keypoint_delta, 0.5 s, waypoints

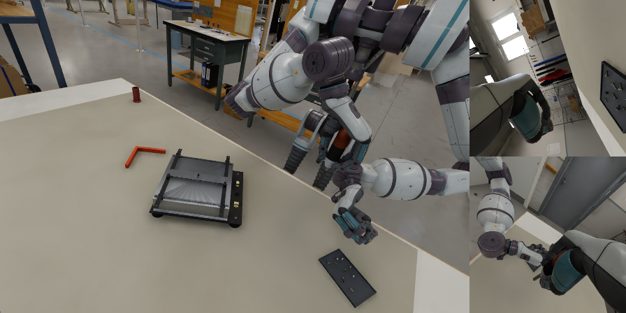R 313 325 466, -5 100 3, 76 5 -65, 21, tips 22 35 153, 34 76 155, 9 76 155. L 443 490 332, 38 14 -92, 89 22 40, 0, tips 24 -49 133, 28 -65 135, 9 -55 81. Base. Camera 652, 9 60 79, 99 -15 0

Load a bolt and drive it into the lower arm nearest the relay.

R586488415507502484492500513t504525492i497481493m500495499 L500499500503502502495500498t500498499i501502499m500500500 B500500500
